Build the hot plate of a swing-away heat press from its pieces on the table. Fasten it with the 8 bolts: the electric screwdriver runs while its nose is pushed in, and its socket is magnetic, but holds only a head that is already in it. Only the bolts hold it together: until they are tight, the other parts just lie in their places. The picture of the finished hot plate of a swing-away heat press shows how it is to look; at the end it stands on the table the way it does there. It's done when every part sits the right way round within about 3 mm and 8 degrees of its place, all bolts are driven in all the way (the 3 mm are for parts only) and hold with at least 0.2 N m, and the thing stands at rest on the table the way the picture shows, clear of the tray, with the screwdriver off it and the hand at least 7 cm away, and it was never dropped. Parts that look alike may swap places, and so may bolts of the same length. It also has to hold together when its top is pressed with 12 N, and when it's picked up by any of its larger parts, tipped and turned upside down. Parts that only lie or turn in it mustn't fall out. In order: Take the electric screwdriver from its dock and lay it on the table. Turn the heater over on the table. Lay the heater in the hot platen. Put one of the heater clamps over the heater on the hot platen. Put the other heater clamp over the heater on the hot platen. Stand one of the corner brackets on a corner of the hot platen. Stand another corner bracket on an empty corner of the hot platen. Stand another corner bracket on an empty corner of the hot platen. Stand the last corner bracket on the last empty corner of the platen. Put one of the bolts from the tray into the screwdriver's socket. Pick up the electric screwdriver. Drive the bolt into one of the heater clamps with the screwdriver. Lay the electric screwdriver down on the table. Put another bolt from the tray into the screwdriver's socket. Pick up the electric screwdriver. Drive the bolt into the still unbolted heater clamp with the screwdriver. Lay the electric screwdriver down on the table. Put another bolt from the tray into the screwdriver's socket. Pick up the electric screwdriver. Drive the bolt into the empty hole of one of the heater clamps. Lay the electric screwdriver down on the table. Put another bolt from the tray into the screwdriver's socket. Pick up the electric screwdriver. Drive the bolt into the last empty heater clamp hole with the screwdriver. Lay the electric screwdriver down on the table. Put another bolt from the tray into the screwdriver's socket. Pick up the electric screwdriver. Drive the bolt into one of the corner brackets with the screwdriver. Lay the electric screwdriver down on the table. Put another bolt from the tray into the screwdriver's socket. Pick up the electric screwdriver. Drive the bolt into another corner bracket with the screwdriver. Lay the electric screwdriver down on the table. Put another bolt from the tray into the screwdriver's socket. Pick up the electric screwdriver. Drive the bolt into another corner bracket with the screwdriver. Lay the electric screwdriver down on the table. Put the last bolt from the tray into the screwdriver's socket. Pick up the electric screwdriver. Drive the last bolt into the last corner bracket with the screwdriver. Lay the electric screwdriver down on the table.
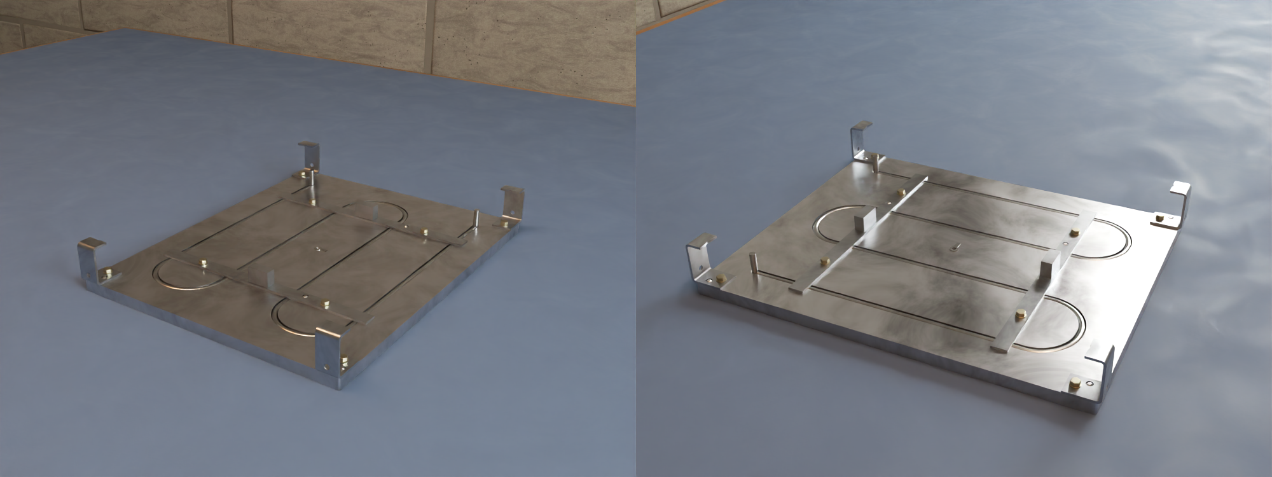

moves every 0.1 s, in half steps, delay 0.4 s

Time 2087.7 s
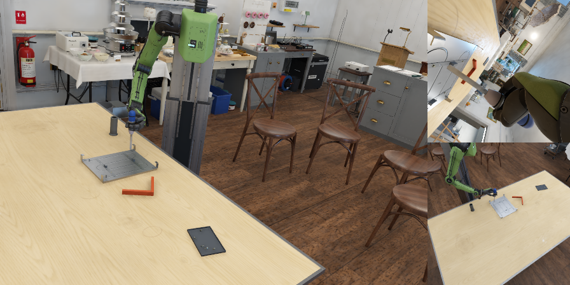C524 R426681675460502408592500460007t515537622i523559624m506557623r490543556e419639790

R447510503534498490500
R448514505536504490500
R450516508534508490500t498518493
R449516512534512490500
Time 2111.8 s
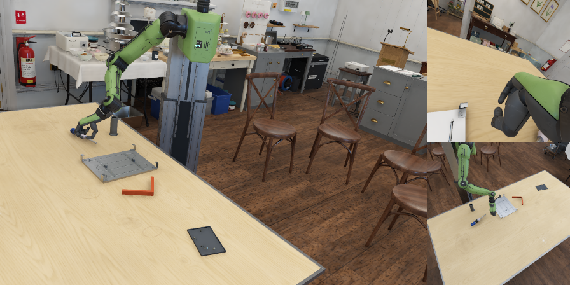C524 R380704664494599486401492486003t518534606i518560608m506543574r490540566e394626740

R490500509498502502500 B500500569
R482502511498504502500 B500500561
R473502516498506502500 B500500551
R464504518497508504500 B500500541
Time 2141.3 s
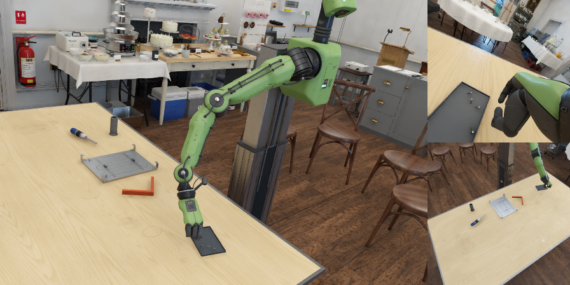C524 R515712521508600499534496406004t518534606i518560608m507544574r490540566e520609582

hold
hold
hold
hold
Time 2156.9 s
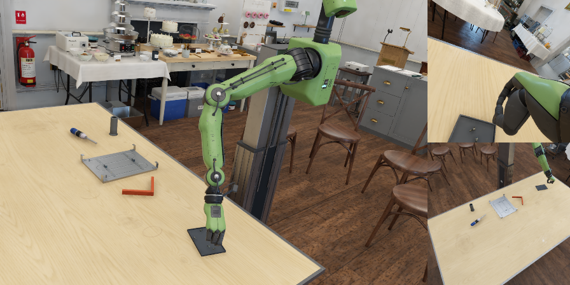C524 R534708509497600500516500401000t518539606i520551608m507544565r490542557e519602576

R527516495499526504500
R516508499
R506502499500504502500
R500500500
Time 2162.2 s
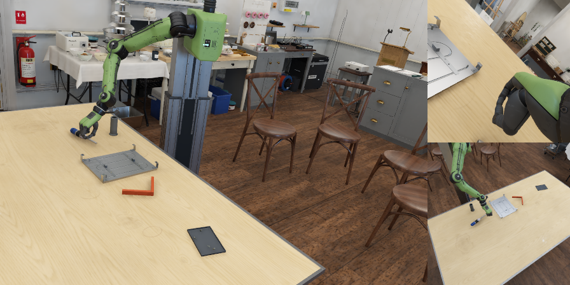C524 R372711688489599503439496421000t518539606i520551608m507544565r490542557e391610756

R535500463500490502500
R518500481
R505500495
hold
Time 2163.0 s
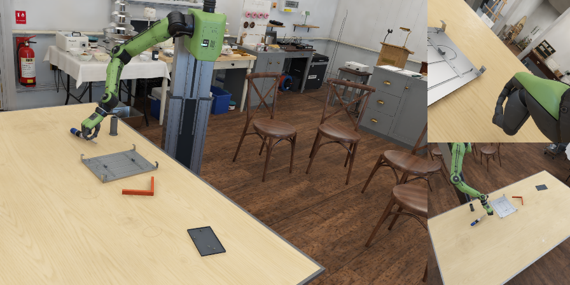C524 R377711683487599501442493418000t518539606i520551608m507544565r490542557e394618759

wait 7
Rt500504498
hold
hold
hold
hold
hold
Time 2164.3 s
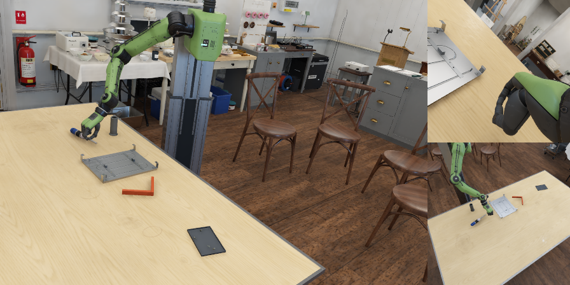C524 R377711683487599501442493418000t518539606i520551608m507544565r490542557e394618759

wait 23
R503504505
R506510511502502498500
R513518520504502499500
R518522527505502497500
R521526532505502495500
R523526534505504495500
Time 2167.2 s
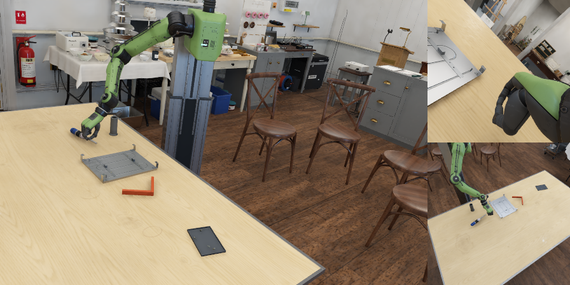C524 R377711683487599501442494418000t518539606i520551608m507544565r490542557e394618759

R521524530505502497500
R520522524505502497500
R517518517
R514514515502500498500
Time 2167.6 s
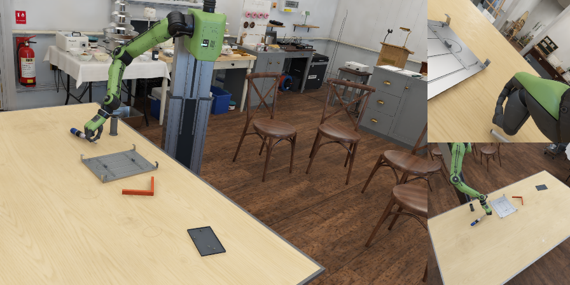C524 R380716688490599504441497419000t518539606i520551608m507544565r490542557e396620762

R505510509
R497510506
R496508501500500500500
hold
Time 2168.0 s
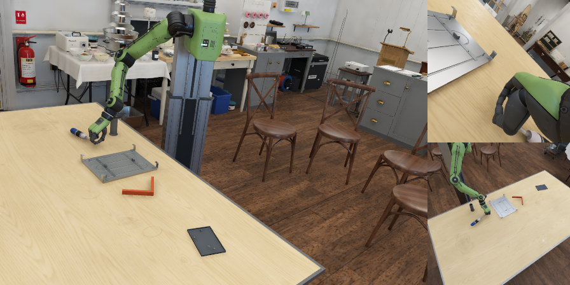C524 R384720693492599508440502420000t518539606i520551608m507544565r490542557e399623765

hold
hold
hold
hold
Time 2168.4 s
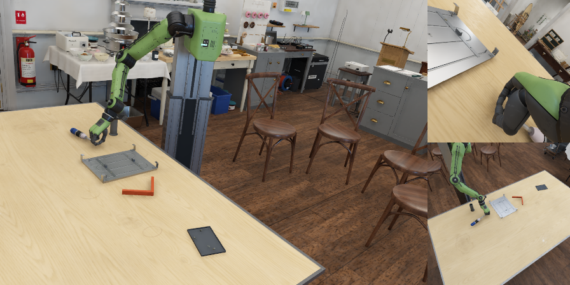C524 R384722695493599508440503420000t518539606i520551608m507544565r490542557e400624765

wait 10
R498498502
R495498503
R493500505
R491500505
R493500505
R493500505
hold
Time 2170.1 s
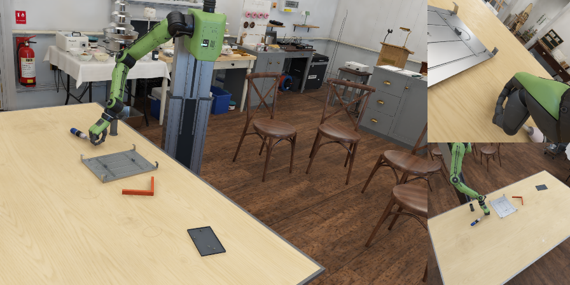C524 R384722695493599508440502420000t518539606i520551608m507544565r490542557e400624765

R495500503
hold
R495502503
hold
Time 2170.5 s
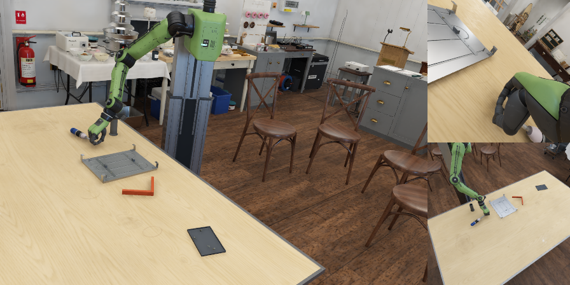C524 R383722696493599508440502420000t518539606i520551608m507544565r490542557e399623765

R498502502
R500502502
R500504502
R500504502498500498500
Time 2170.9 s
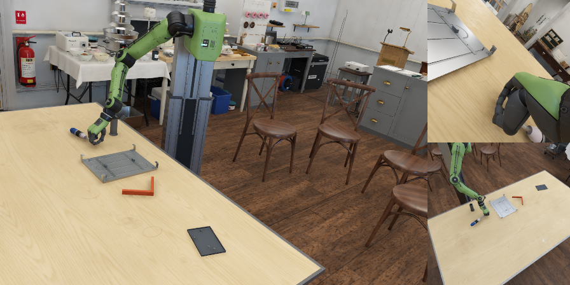C524 R382723696493599508440502420000t518539606i520551608m507544565r490542557e399623765

R500502500495500495500
R498500502491500490500
R496498501488500486500
R496498499487500483500
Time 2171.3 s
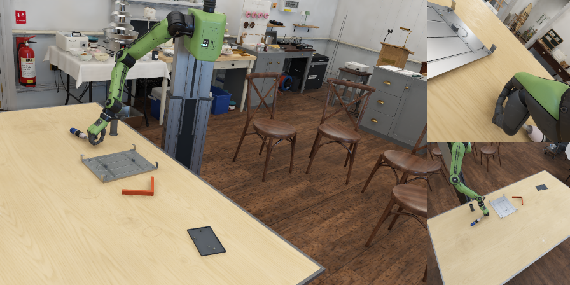C524 R382723696493599509440503420000t518539606i520551608m507544565r490542557e399624765

R494498497487500483500
R493498495488500488500
R491498494493500493500
R493500493496500497500
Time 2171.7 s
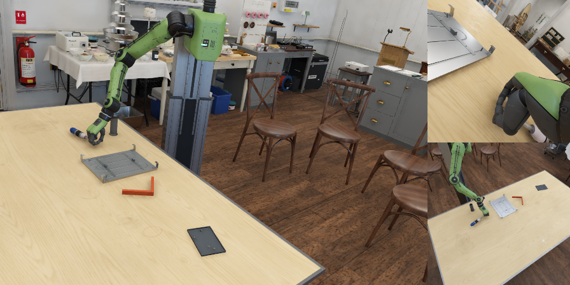C524 R382723696499600503440502420000t518539606i520551608m507544565r490542557e398622766

R493500493
R493500493498500500500
R493500493
R493500493
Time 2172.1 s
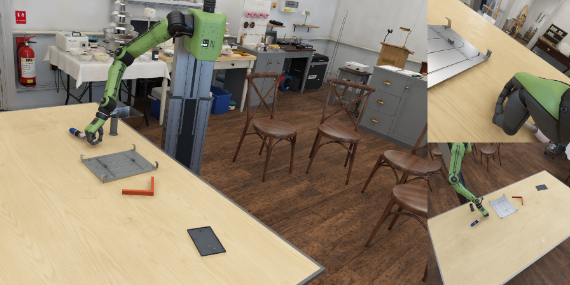C524 R381723695508600495440501420000t518539606i520551608m507544565r490542557e397621766

R493500493500502502500
R493500493
R495500495
R496500497
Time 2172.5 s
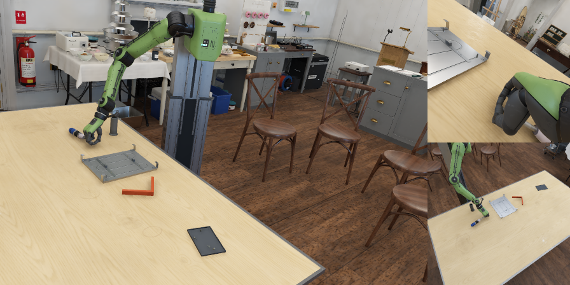C524 R379723694508599494440500420000t518539606i520551608m507544565r490542557e397621765

Ri500498499
hold
hold
hold
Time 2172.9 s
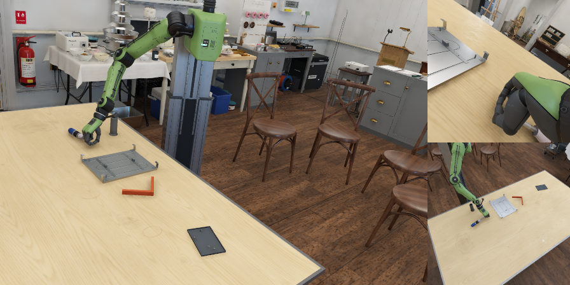C524 R378723692507600493440499420000t518539606i520551608m507544565r490542557e398622764

hold
R500500500
R502500498
R505500497502500502500
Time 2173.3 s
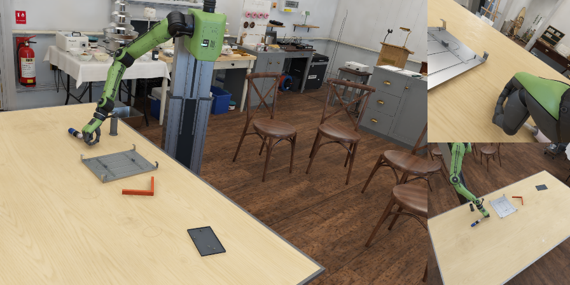C524 R378723692507600493440499420000t518539606i519551608m507544565r490542557e398622764

R507500495501498504500
R507500495503498505500
R505500497502500502500
hold
hold
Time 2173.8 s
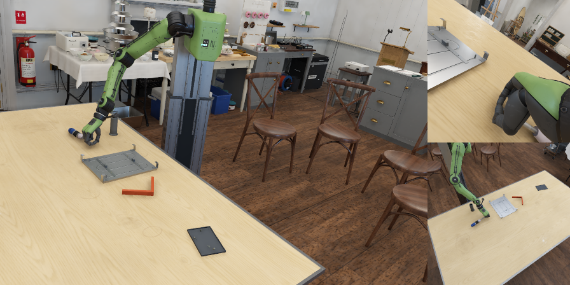C524 R378723692506600494439499420000t518539606i519551608m507544565r490542557e398622764

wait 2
R502498498t500503498
Rt500501499i500499499
Rt500499500i500501500
R500500500t501498500i500502500
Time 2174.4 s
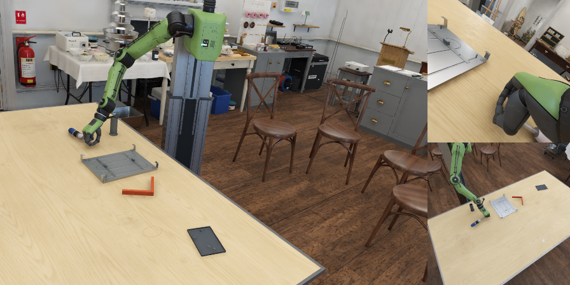C524 R379723692504600495440499420000t517539606i519551608m507544565r490542557e398623764

Rt501496500i500503500
Rt500494500i499508500m500500502r500499502
Rt500497500m500499505r500499505
Rm500500506r500499505
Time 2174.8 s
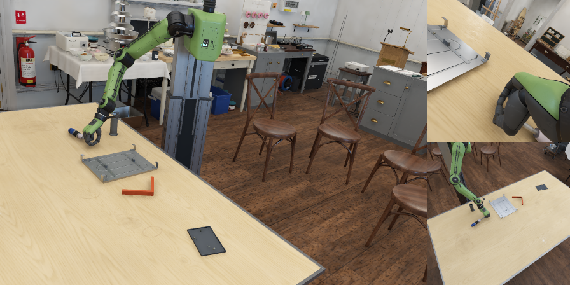C524 R379723691504600495440499420000t517538606i519552608m507544565r490542557e398623764

Rm500500506r500499505
Rr500499504
Rm499500503
hold
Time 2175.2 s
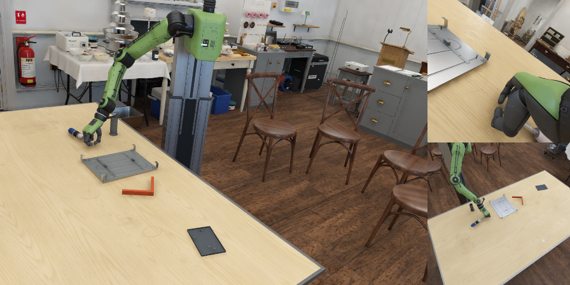C524 R379723691504600495440499420003t518533606i519559608m507543568r490541561e398623764

Rr500500501
hold
hold
R500498500
R500490500
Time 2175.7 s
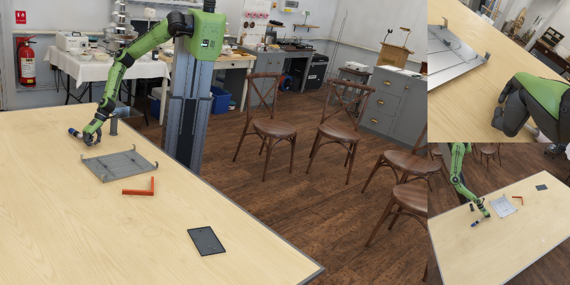C524 R379723691504600495440499420003t518534606i518560608m506544574r490540566e398623764

R498480502
R493466505
R488458508
R485456514502500498500
R485460518502500498500
R485470516504500499500
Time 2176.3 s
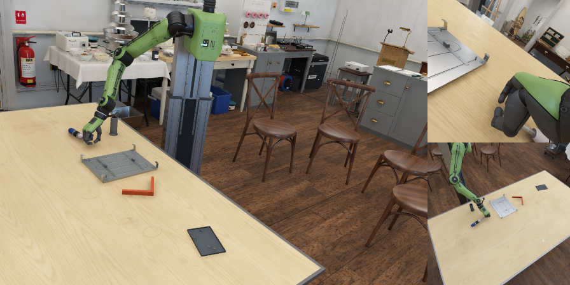C524 R378720692504600495440499420003t518534606i518560608m506544574r490540566e397621764

R488480512
R493490507
hold
R500498500
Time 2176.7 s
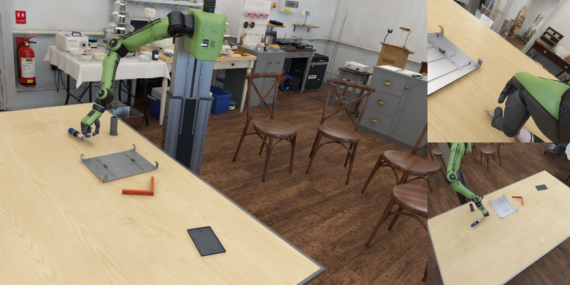C524 R375712694505600497440500420003t518534606i518560608m506544574r490540566e389610764

hold
hold
hold
hold
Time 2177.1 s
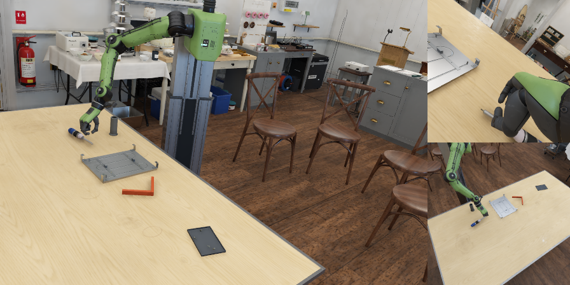C524 R374710695506600498440501420003t518534606i518560608m506544574r490540566e387605763

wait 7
Rt500498503i499502503m500500502
Rt500491511i498513513m500500514
Rt500475518i501530518m499516537
Rt499463515i502538512m499548547
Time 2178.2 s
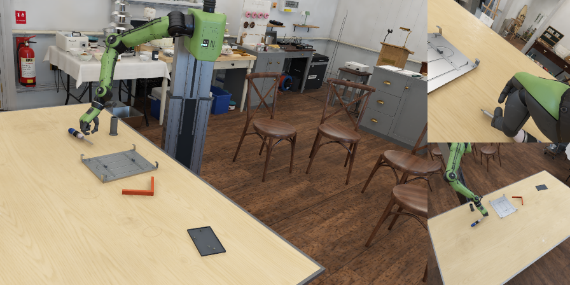C524 R374710695506600498440501420003t518534606i518560608m506544574r490540566e387605763

Rt500469507i504528503m499559534
Rt498480499i505512499m502541512
Rt498490497i504505498m502522500
Rt498495498i503503499
hold
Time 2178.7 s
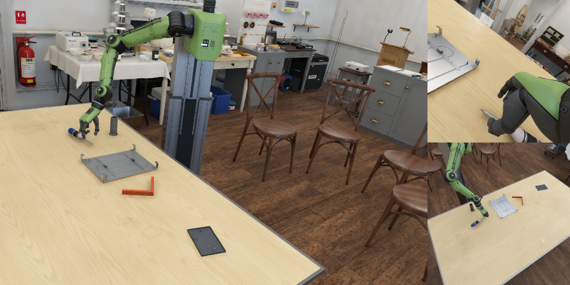C524 R374710695506600498440501420051t518509624i518591626m505560613r490540566e387605763

Rm500501500
hold
hold
hold
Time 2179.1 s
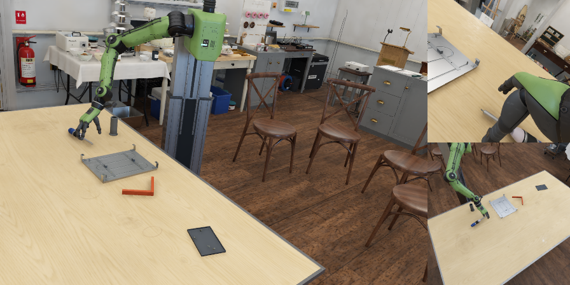C524 R374710695506600498440501420096t516489623i523603625m506605625r490540566e387605763

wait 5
R492494501502498502500t500513501i500492500m500492500
R478480500503492505500t500518501i500488500m500487500
R458470509507490507500t500516501i500488500m500488500
R434470527512492510500t500507500i500489500m500488500
R421482547515498509500t500506500i500494500m500489500
R422498566511508504500i500495500m500495500
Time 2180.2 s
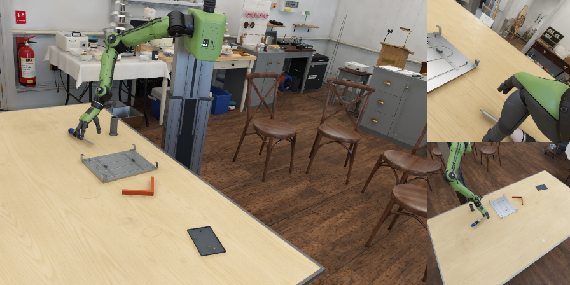C524 R373709695505600498441501420090t515495624i524599626m506602625r490540566e386604763

R439512571507516497500t500501500i500499500
R465524563499518492500t500509500i500495500m500497500r500500499
R484526544497516491500t501518499i500491500m500492499r500500497
R496516522t501525497i499487499m500488498
